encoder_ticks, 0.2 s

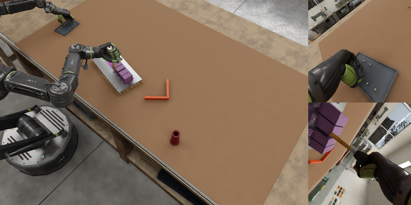R joints 90 73 -102 117 1 -87 9, 505 -505 964, 15 -99 -8, 98 16 -9, 0, tips 36 65 102, 20 36 70, 6 35 70, -9 31 66, -21 30 63. L joints 64 34 -66 70 74 -50 8, 630 146 762, -5 -21 -98, -91 42 -4, 1, tips 17 -35 107, 19 -58 108, 7 -44 74, -10 -40 66, -22 -39 59. Torso joints 306. Base. Camera -36 -1171 1863, 42 35 -84, 64 -77 0
3077,2877,887,3376,2059,1055,2146,0,36,65,102,20,36,70,6,35,70,-9,31,66,-21,30,63,2780,2434,1293,2842,2890,1480,2140,1,17,-35,107,19,-58,108,7,-44,74,-10,-40,66,-22,-39,59,306,0,0,2048

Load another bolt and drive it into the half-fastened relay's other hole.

3078,2877,889,3377,2063,1056,2146,0,34,70,99,21,43,55,5,43,58,-10,41,53,-21,40,50,2777,2433,1293,2843,2888,1482,2143,0,17,-36,106,19,-58,108,7,-44,74,-10,-40,66,-22,-39,59,306,0,0,2048
